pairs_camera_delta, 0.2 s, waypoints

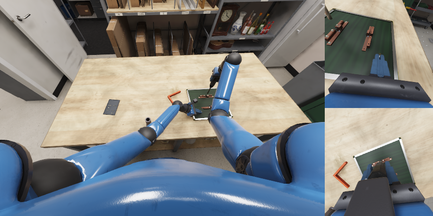R 381 -208 789, 4 20 98, 99 10 -6, 37. L 292 34 852, 85 22 48, 7 85 -52, 2. Base. Camera 773, 0 -52 -86

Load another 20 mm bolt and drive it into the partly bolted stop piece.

R: position x=-40 y=-7 z=-11 grip=-10 | L: position x=-14 y=-12 z=-7 rotation rx=+1.0 ry=+0.8 rz=-1.6 grip=-2 | base forward=+0 left=+0 turn_left=+0.0
